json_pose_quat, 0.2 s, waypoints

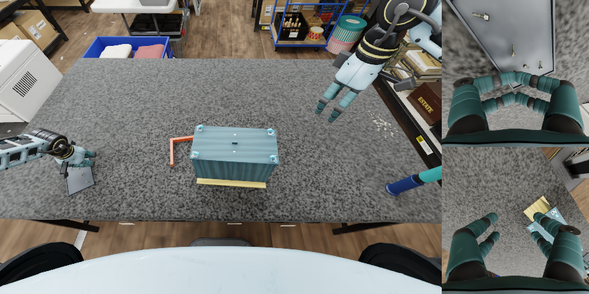R 453 -289 1100, 1 0 -100, -70 71 -1, 56, tips 18 -36 131, 19 36 131, -19 36 131, -19 -36 131. L 450 567 782, 17 24 -95, -13 97 22, 0, tips 19 6 109, 19 -6 109, -19 -6 109, -19 6 109. Base. Head 0 58. Camera 123 0 1431, 53 0 -85, 0 -100 0
{"right": {"position": [0.453, -0.289, 1.100], "rotation": [0.002, -0.380, 0.925, -0.002], "gripper": 0.056, "thumb": [0.018, -0.036, 0.131], "index": [0.019, 0.036, 0.131], "middle": [-0.019, 0.036, 0.131], "ring": [-0.019, -0.036, 0.131]}, "left": {"position": [0.450, 0.567, 0.782], "rotation": [0.095, -0.057, 0.987, 0.116], "gripper": 0.000, "thumb": [0.019, 0.006, 0.109], "index": [0.019, -0.006, 0.109], "middle": [-0.019, -0.006, 0.109], "ring": [-0.019, 0.006, 0.109]}, "base": [0.000, 0.000, 0.000], "head": [0.001, 1.013]}

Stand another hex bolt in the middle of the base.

{"right": {"position": [0.453, -0.289, 1.101]}, "left": {"position": [0.440, 0.564, 0.773], "rotation": [0.103, -0.053, 0.993, 0.012], "gripper": 0.008, "thumb": [0.019, 0.012, 0.109], "index": [0.019, -0.012, 0.109], "middle": [-0.019, -0.011, 0.109], "ring": [-0.019, 0.011, 0.109]}}
